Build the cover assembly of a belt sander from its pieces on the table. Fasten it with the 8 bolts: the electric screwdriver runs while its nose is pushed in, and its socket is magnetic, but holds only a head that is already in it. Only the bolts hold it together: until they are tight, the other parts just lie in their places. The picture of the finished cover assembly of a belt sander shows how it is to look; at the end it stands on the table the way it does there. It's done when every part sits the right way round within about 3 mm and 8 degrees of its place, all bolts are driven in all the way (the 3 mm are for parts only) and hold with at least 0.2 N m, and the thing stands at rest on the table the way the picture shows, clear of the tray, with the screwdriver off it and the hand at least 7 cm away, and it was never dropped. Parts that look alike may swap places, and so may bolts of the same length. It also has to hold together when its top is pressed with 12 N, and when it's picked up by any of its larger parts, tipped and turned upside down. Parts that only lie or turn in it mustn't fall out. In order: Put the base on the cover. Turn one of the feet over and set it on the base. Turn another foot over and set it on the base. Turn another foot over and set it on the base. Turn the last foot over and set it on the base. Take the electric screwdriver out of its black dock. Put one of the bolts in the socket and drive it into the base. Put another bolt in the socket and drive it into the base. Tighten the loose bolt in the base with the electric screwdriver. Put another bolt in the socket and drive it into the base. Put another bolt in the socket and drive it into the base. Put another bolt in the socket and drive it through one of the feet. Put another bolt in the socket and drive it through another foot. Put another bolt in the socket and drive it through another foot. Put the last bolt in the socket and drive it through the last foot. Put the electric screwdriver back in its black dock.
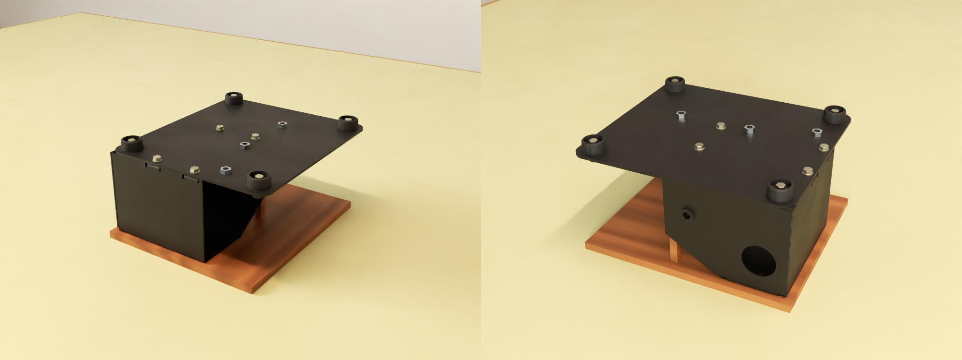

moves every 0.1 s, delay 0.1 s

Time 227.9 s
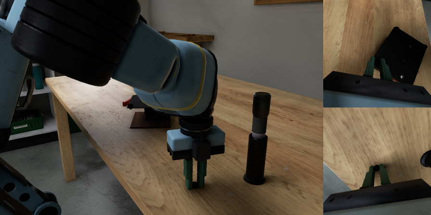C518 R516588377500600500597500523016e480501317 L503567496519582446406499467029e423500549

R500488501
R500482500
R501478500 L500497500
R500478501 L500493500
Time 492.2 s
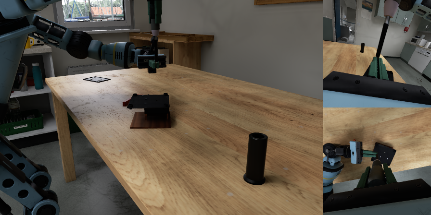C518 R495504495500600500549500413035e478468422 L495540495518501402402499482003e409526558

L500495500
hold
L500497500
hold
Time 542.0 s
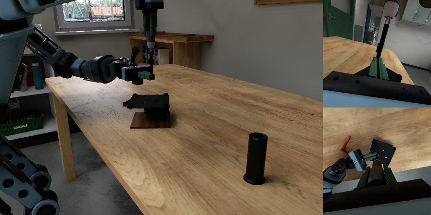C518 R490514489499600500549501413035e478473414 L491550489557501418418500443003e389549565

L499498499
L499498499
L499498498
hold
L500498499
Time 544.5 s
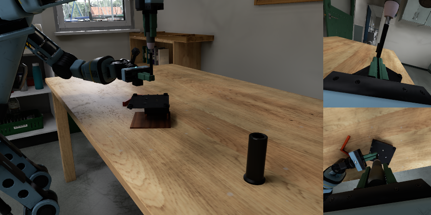C518 R490515489499600500549500413035e478474414 L491551488557500418418500443003e389550564

L500503500
L500503500
hold
hold
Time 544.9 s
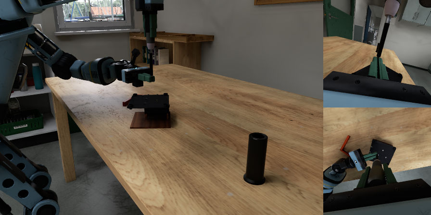C518 R490515489499600500549500413035e478474414 L491552488557500418418500443003e388550563

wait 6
L500500500500500500490
L500501500
L500502500
L500502500
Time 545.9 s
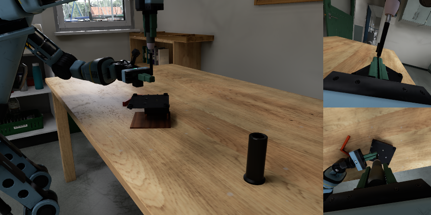C518 R490515489499600500549500413035e478474414 L491552488557500418418500443002e388550563

L500503500
L500503500
L500502500
L500501500
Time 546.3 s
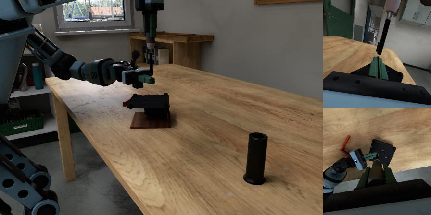C518 R490515489499600500549500413035e478474414 L491554489557500418418500443002e388551562

hold
hold
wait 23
L498499503
L494499507
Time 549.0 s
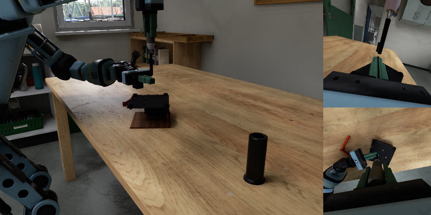C518 R490515489499600500549500413035e478474414 L491554489557500418418500443002e388551563

L489499516501500501500
L484500526502500504500
L480501535503500507500
L476503542504500509500
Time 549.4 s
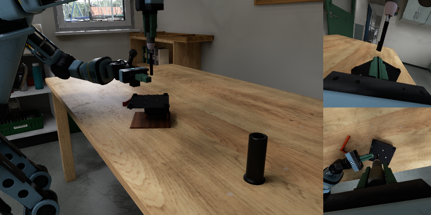C518 R490515489499600500549500413035e478474414 L485554497557504418418497443002e382550576

L474506545505500511500
L474508545505500513500
L475509545506499514500e481471546
Re499496500 L474509546506499514500
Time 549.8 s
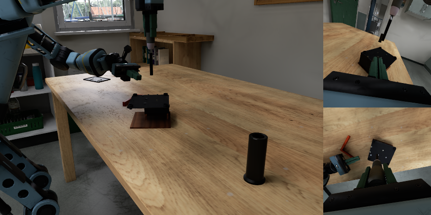C518 R490515489499600500549500413035e478474414 L474556517556521420420487441002e373540597

L474508548506498514500e478471536
Re500498500 L474508547507498514500
L473511547507498515500
L476504548507497513500
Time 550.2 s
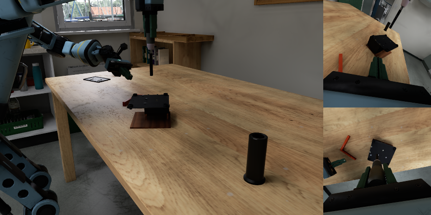C518 R490515489499600500549500413035e478473414 L463560538552540425426477437002e363528612

L475507547507496513500
L475508547507496513500
L474508548507496513500
L474507547507496513500
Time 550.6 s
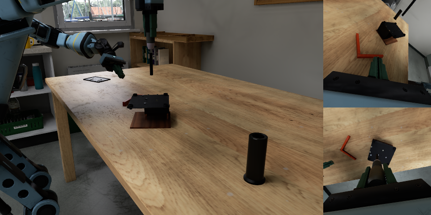C518 R490515489499600500549500413035e478473414 L452563559547558433436470430002e352518619

L474507547507495513500
L474507548507495513500
L473507548508495512500e482481507
L474507548508494512500
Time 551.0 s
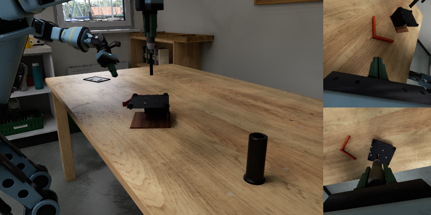C518 R490515489499600500549500413035e478473414 L440566580539572443447467422002e343510623

L474507548508494512500
L473508548508494512500
L473506550509493511500
L473506549509493511500
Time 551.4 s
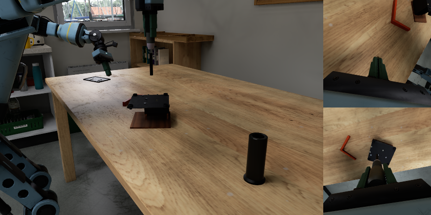C518 R490515489499600500549500413035e478473414 L428569601530585456461469413002e336505625

L474506549509493511500
L474506548509493510500
L473507548509493510500e493491501
L473507548510493510500
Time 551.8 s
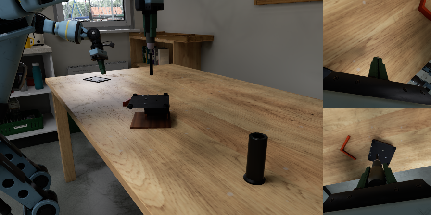C518 R490515489499600500549500413035e478473414 L417572623520594471475476406002e332502625

L474506548510492509500
L474506548510492509500
L474505547510492509500
L474506545510493508500
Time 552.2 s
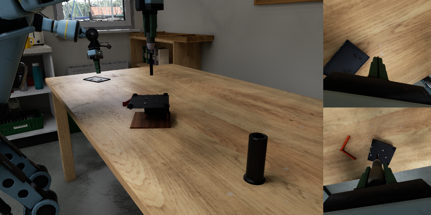C518 R490515489499600500549500413035e478473414 L405575644509599487489487401002e331500625

L478510539509494506500
L483514529507495505500
L490517518504497503500
L496519509502499501500
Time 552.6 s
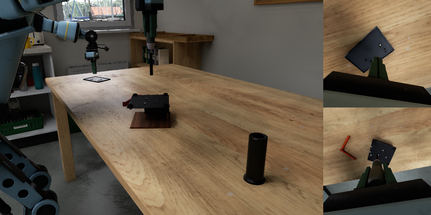C518 R490515489499600500549500413035e478473414 L396579659501600498499498400002e332502625

L499518503
L500514500501500500500
L500510500
L500505500
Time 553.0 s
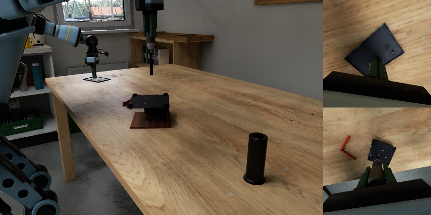C518 R490515489499600500549500413035e478473414 L396587661500600500499500400002e334505625

L501502500
hold
hold
hold
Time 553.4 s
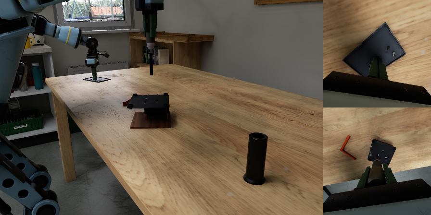C518 R490515489499600500549500413035e478473414 L396588661500600500499500400002e334505625

hold
hold
hold
L500500500500500500515
L500500500500500500512
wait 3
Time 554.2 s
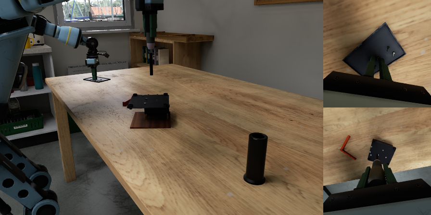C518 R490515489499600500549500413035e478473414 L396588661500600500499500400014e334505625

hold
L500499500
L499496500
L499493500
L500490500
L500489500
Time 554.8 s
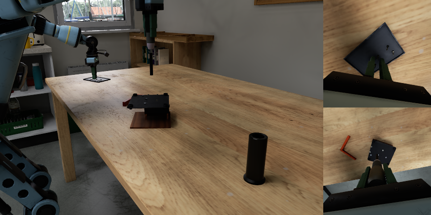C518 R490515489499600500549500413035e478473414 L396585661500600500499500400014e333504625

L500491500
L500494500e500494501
hold
hold
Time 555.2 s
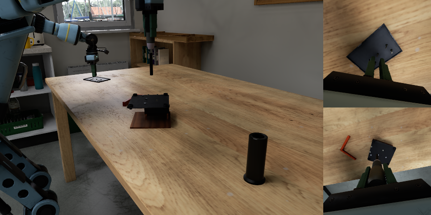C518 R490515489499600500549500413035e478472414 L396582661500600500499500400014e333502625

hold
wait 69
L500500500500500500496
L499499500500504500500
L499499501500509500500
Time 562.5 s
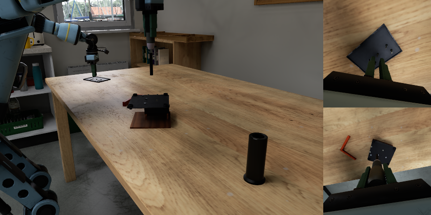C518 R490515489499600500549500413035e478473414 L396582661500600500497500400010e333502625

L499499502500518500500
L499498503500527500500
L499497504500536500500
L498497504500542500500
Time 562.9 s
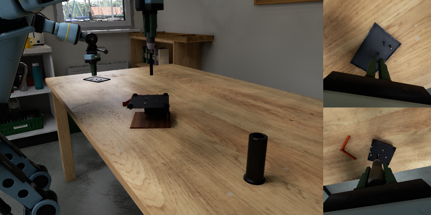C518 R490515489499600500549500413035e478473414 L395581662500600500459500409010e333502625

L498497504500545500500
L498496505500546500500
L498496505500546500500
L498496505500546500500
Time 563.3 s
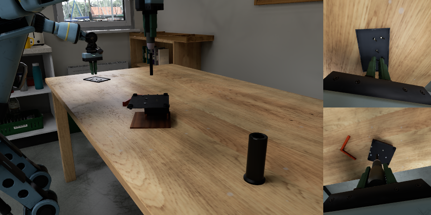C518 R490515489499600500549500413035e478473414 L395579664500600500410500456010e333501625

L498496505500546500500
L498497504500546500500e500496501
L498498504500546500500
L498497504500544500500
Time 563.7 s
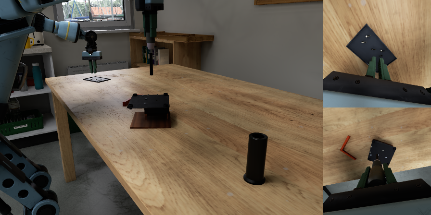C518 R490515489499600500549500413035e478473414 L394578666500600499403500524010e333501626

L498501504501537500500
L498508503501529500500
L499512502500519500500
L500513501500510500500
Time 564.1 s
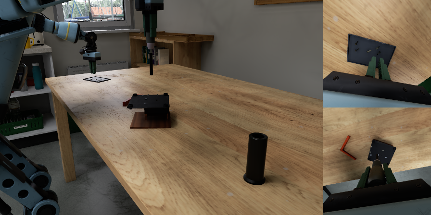C518 R490515489499600500549500413035e478473414 L393581667500600500423500564010e333502625

L500512500500504500500
L500509500
L500505500
hold
